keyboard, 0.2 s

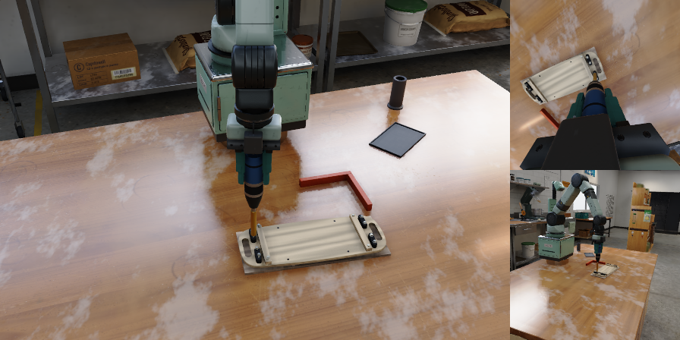R -1 595 791, 0 100 -2, -100 0 4, 36. Camera 1541, 0 59 81, 100 0 0

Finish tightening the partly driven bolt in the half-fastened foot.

> q5 x9
